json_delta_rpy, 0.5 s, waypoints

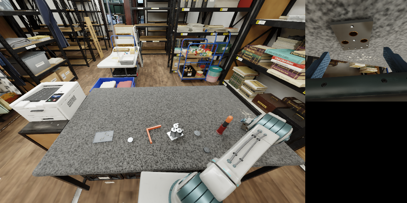R 544 -644 61, 50 -43 -75, 66 76 1, 105. Base. Camera 8 152 765, 75 2 -66, 3 -100 0

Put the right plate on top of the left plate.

{"arm": {"position": {"x": 7.1, "y": -11.1, "z": -45.3}, "rotation": {"roll": -1.0, "pitch": -0.5, "yaw": -0.8}}}
